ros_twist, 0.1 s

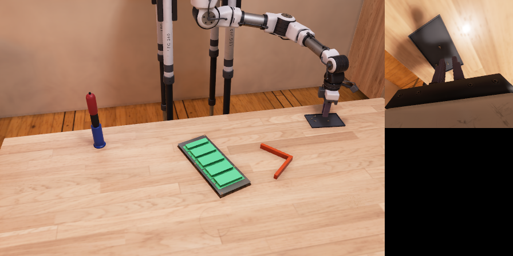R 635 431 61, 1 1 -100, 93 -36 0, 17. Base. Camera 1745 -377 894, -79 17 -59, 20 98 0

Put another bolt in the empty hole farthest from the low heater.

twist: {linear: {x: -0.025, y: 0.063, z: -0.087}, angular: {x: 0.00, y: 0.01, z: 0.33}}
gripper: {position: 0.017}
cmd_vel: {linear: {x: 0.000, y: 0.000}, angular: {z: 0.00}}
